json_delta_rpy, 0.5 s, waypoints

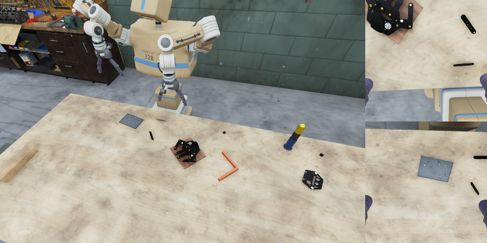R 369 -177 376, 0 0 -100, 0 100 0, 126, tips 0 -74 146, 0 74 147. L 414 210 282, 0 0 -100, 0 -100 0, 126, tips 0 75 146, 0 -74 147. Base. Camera 1088 520 916, -63 -24 -73, -31 95 -5

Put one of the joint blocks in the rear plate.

{"right": {"position": {"x": -0.1, "y": -0.5, "z": 0.0}}, "left": {"position": {"x": -9.6, "y": 27.9, "z": -17.6}, "rotation": {"roll": 0.0, "pitch": 0.1, "yaw": 1.1}, "grip": 0.64, "thumb": {"thumb_x": 0.0, "thumb_y": -23.9, "thumb_z": 5.8}, "index": {"index_x": 0.0, "index_y": 36.6, "index_z": 6.3}}}
